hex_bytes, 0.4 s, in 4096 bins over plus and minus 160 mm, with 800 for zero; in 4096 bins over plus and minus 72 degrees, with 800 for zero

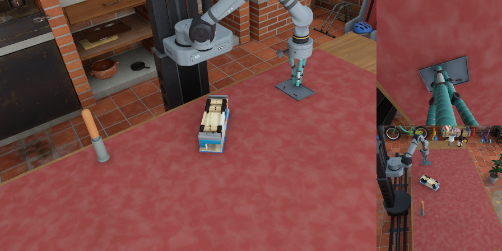R 375 879 1316, 0 100 0, 83 0 -56, 11. Base. Camera 906, -8 63 77, 99 13 0

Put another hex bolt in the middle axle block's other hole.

7F47EE852800800800EAF800800800
